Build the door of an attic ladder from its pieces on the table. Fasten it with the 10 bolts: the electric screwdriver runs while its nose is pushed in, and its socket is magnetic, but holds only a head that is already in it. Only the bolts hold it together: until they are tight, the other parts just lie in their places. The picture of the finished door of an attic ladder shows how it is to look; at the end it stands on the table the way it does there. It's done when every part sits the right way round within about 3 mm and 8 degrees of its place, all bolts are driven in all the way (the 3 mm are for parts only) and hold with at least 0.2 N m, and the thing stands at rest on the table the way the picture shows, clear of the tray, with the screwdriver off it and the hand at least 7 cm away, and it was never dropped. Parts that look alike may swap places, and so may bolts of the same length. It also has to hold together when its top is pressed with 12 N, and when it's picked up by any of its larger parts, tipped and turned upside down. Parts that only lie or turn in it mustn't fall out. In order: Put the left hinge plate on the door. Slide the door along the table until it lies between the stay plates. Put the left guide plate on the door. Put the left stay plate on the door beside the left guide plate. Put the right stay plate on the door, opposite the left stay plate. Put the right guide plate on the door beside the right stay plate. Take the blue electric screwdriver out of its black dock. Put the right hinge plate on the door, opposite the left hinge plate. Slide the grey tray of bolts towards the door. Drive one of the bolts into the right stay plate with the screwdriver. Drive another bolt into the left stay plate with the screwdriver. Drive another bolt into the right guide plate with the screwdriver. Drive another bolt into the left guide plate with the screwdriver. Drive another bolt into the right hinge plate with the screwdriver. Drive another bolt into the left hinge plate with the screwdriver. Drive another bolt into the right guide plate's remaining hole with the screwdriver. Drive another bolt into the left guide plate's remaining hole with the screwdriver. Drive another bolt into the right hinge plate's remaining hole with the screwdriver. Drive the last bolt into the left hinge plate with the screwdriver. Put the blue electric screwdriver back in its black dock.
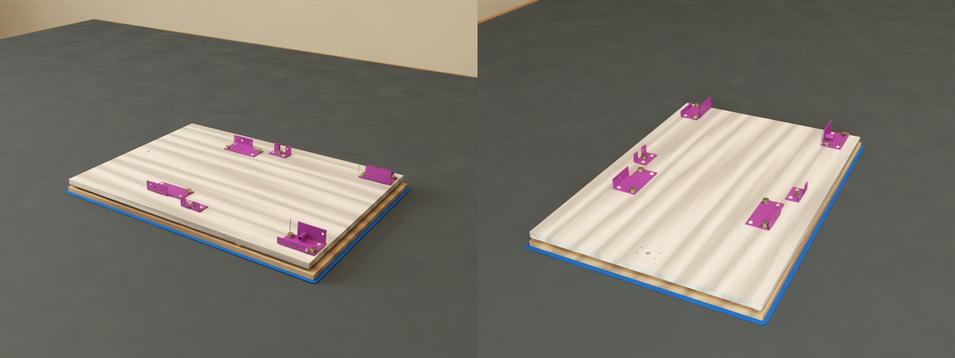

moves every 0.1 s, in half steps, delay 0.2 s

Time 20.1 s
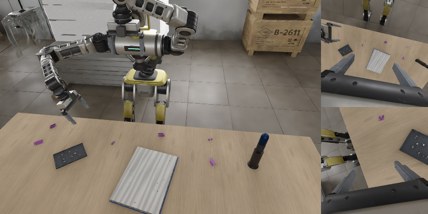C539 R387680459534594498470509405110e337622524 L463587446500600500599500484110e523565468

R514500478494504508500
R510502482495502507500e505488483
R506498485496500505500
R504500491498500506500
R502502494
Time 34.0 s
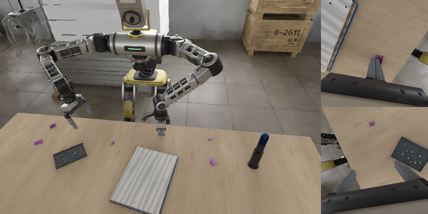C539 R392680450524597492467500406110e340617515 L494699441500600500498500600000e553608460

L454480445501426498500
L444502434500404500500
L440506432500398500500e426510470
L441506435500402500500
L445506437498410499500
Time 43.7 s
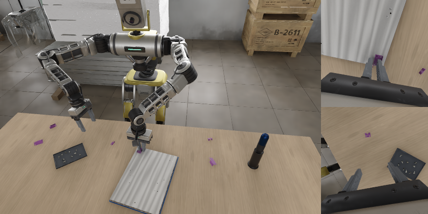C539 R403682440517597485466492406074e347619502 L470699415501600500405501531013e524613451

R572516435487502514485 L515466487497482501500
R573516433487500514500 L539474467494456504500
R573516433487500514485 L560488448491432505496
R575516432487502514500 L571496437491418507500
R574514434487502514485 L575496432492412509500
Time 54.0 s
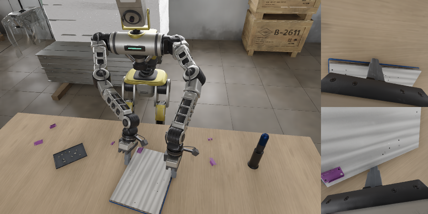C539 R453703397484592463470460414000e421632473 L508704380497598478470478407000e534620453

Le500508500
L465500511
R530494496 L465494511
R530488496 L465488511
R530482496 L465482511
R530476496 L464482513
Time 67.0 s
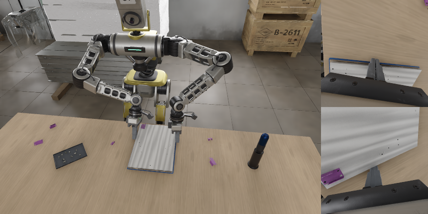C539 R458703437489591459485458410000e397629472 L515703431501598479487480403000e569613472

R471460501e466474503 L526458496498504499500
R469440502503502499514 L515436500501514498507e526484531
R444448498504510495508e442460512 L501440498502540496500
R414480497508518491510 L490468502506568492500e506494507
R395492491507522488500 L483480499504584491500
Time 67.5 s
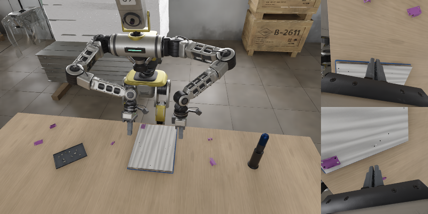C539 R452694437490591460484459410014e391624472 L519694430500598479479480404004e574611477

R391504496509522489508 L481492503504586491505
R395500496508522491500 L480486500501588494500
R397500496508524491506 L480488500501588494500e494488493
R397500496508524491500 L482490501500586496500
R394502498508524491506 L482490501499586497506
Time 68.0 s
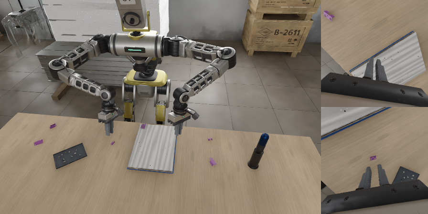C539 R424692436492595469463469413025e368621482 L515689430493599484417486445008e574610477

R392502497508524491500 L481490503497588497500
R391500494508524491506 L481488503494588498500
R391500496509524493500 L481488503494588499500e495492496
R392500497509522493506 L482488501493588501506
R395498496509522493500 L482486501493586501500
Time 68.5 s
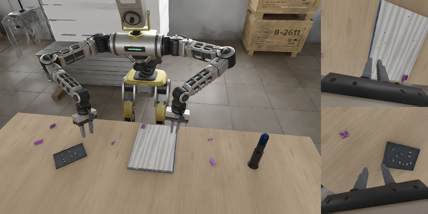C539 R395692436495597478441479422037e351620496 L510686431486599490403488521014e573608476

R395500496509524493507 L481488503491586500500
R393500495509524495500e485492524 L482490501488586502500
R391500494509524495506 L482490501487586505506
R391500496511524496500 L482488501489582506500
R388502501511524496506 L484492502489574504500
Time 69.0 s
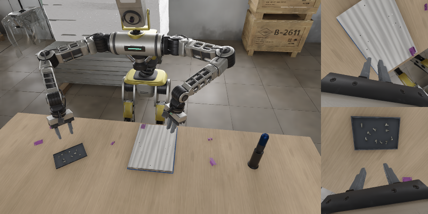C539 R367692435497599487425490435056e344619506 L505682431479598496448492585026e572607475

R391498500511524496500 L487490499489558504500
R394500502510524498504 L491494500492540503500
R407510499508522497500 L497496501495520502500
R419524495507518499500 L499500502499508502500
R447532497 L500500500
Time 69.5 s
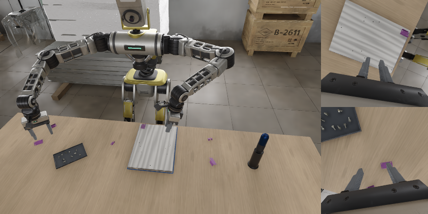C539 R338692435500600497412499452066e344619507 L502680432474597500498499600026e571608474

R474534495
R490522498
hold
R500500500
R500500500500502500500
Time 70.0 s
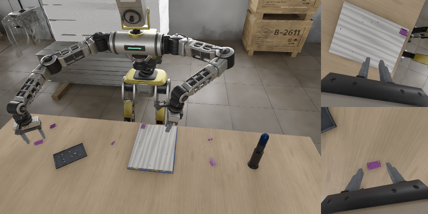C539 R329699435501600500410500457066e349624501 L502680432474596501500499600026e571608474

hold
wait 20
R500502500500500500488
R502514501
R504524502
R502526501
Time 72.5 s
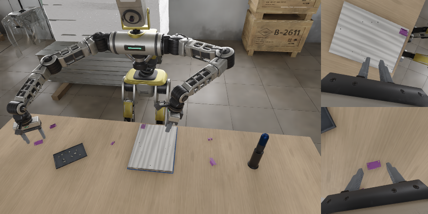C539 R329699435501600500409500458066e348624501 L502680432474596501500499600026e571608474

R502522501
R503512499
hold
R498500499
R498500499500500500460
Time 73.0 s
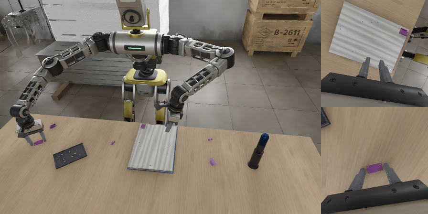C539 R329705435501600500409500458054e350627500 L502680432474596501500499600026e571608474

R500500500500500500460
R502500501500500500460
R499500502500500500490
R500500500500500500490
R500500500500500500490
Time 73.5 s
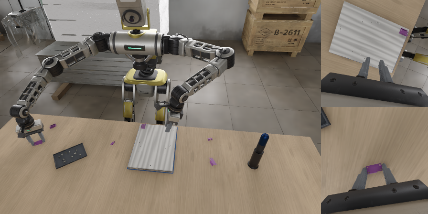C539 R329704435501600500409500458042e350627500 L502680432474596501500499600026e571608474

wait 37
R500498500 L498500499499498502500
R500480500 L485496495500486515500
R501458498 L467492490503474532500
R510436498 L447488486509460554500
R524426500501504498500 L433484479515450570500
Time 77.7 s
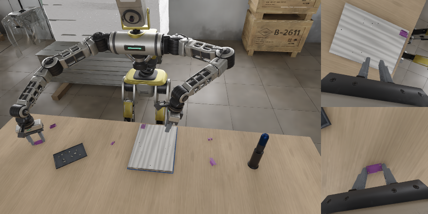C539 R329703435501600500409500458042e349626501 L500680431470595499496499600026e572608475

R559440495499516487500 L425478476524448580500
R594466489500528474500 L423474475530450587500
R609484486501532468500 L428474475537458586500
R609488486501532468500 L435472474539466585500
R608490488504534467500 L436472477538476578500
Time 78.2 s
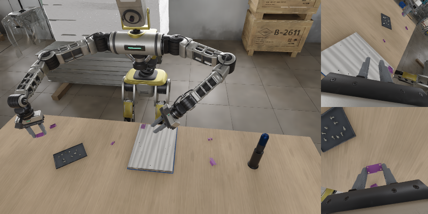C539 R341688433509600498406508468042e346620504 L483675427421561491465468588026e576619479

R614488489506536466500 L434478480535484570500
R617486488509534465500 L439486484523492547500
R617484488510534463500e506508492 L452496490510496522500
R617484488512534464500 L472498494e481508488
R615484487513532464500
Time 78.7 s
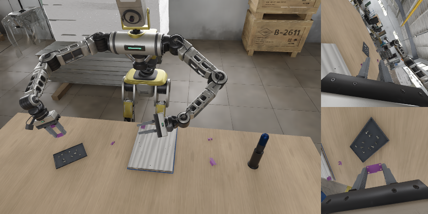C539 R371685430538592495407538499042e346622504 L466669421402507484484425564026e567643479

R616484485516530463500 L498500499
R616486485519528462500
R613486486520528463500
R612484488520526463500
R612484488522524464500
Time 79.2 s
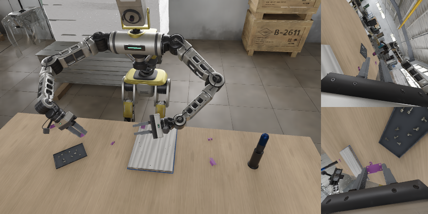C539 R402681425564576491429564531042e350626499 L462669420402505483485424563026e565644478

R612482488523524462500
R610482487525522463500
R610482487528520462500
R606482487527516464500
R601484489525514467500
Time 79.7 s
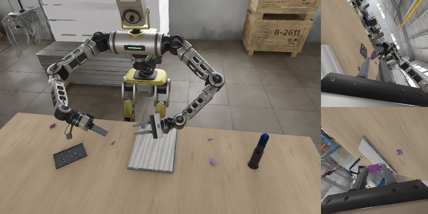C539 R432677422584553488463573558042e358634494 L462669420402505483485424563026e565644478

R579486493520510474500
R555492494515506480500
R528496497507504488500
hold
R500498500
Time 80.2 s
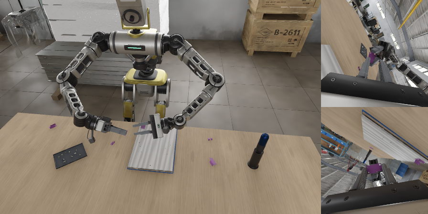C539 R455673419594531487489565575042e369642489 L462669420402505483485424563026e565644478

R500500500
hold
hold
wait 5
L500500500500500500486
L490500498
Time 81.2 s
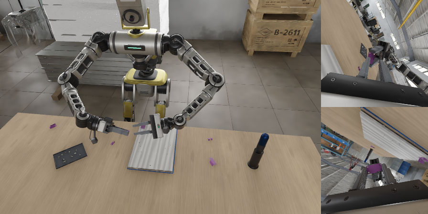C539 R456673419595529486491565576042e370643489 L462669420402505483485424563026e565644478

L476500496497502501500
L468502493497502503500
L473502492
L482502496
hold
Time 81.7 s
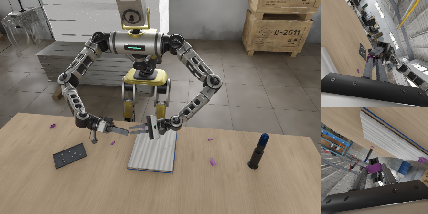C539 R456673419595529486491565576042e370643489 L457669419401504484487425564012e562645476

hold
L502500501500500500488
hold
L500500500
hold
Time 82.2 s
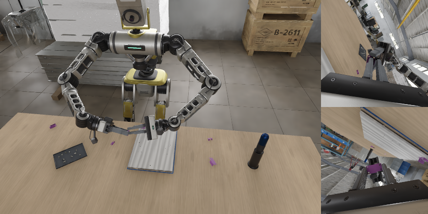C539 R456673419595529486491565575042e370643489 L456670419401504484487425564000e560646475

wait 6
R500500500502500501514
hold
R500500500500500500500
hold
hold
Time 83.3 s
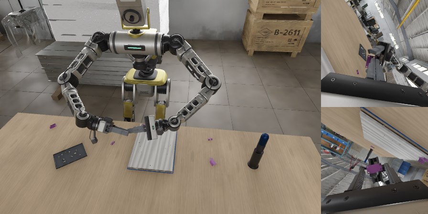C539 R456673419595530486491565576056e370643488 L456670419401504484487424564000e560646475

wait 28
R487496501 L514500504501500498500
R467490505 L536502507502500496500
R450486509497498503500 L539512506509500480500
R442486512491496505500 L521526502520498459500e524432480
R438488512486496507495 L508530497527496444500e508410462
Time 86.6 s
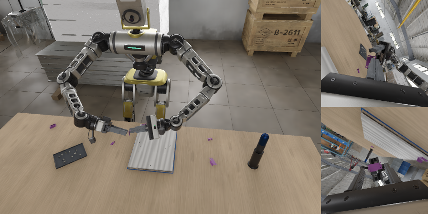C539 R453672419595529486491565576056e368642490 L459670420401505484486424564000e563645476

R441494516477492514500 L506534496527494438500e488398451
R448502523463484525500 L507532494527492438500e469390445
R452512525456480531500 L504534495527490438500e447390442
R449514526450474535496 L504534495527488433500
R443514532443466541500 L509538493528482421500
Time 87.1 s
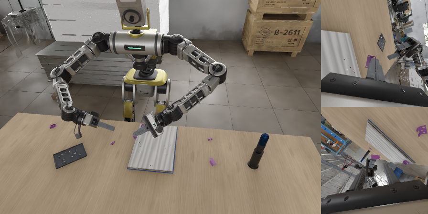C539 R438670424591538486478576562051e358638496 L462678420416552487448428547000e562622467

R436516536436458546496e464462528 L517538490528476410500e360408450
R431518538435448550500 L517536490525474408500e360468461
R430520541436440553496 L514534493519476417500e364510471
R427520542440434552500 L501532494513484445500
R425514542445430552496 L492530494507492475500
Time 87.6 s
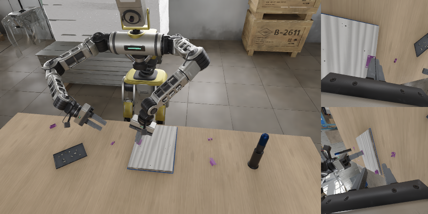C539 R422674432575564487435576503043e349630503 L465687418474596496406475521000e533599454

R428510541451426553500 L493520495
R430514541458424551495e483470525
R432512540467424547500 L499502502500500500500
R438508536475432542500 L499500502
R453508528484448532500
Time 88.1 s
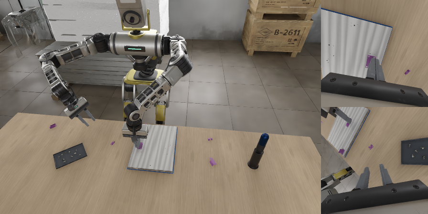C539 R403678444545589489434525429030e342623511 L465693416499600500401499513000e518603451

R469504517490464522500
R483502508497482512500
hold
hold
hold
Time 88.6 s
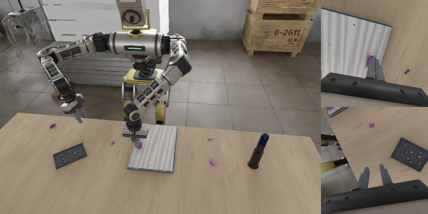C539 R392679450524597491466500406030e340620515 L465693416500600500401500513000e517603451

hold
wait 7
L500512500
L502526501e503524497
L501530503
L502526501e505528498
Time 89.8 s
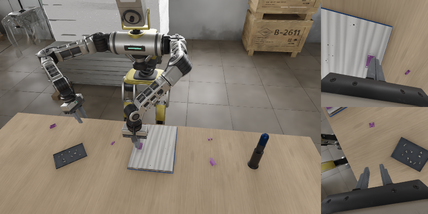C539 R392679450524597491466500406030e340620515 L465695416500600500401500513000e517603451

L499520502
R500500500 L500514500
L500506500
L501506503
L502506505
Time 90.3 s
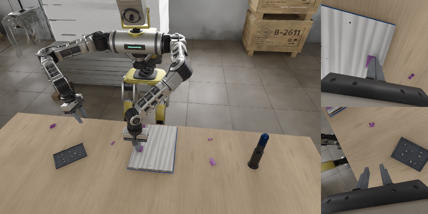C539 R392679450524597491466500406030e340619515 L465700416499600500401499513000e518609451

L503504508
hold
L503506508
L502506505
L501508503
hold
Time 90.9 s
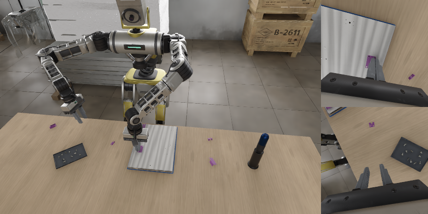C539 R392680450524597491466500406030e340619515 L465700416499600499401499513000e518609451

L502508501
hold
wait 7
L502508501502500501514
L502508501502500501508
L500504500500500500505
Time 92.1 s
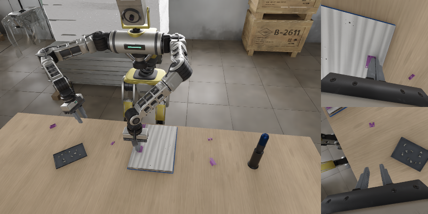C539 R392679450524597491466500406030e340619515 L465700416499600500401500513000e518610451

L498496499500500500500
hold
L500498500
hold
L500486500
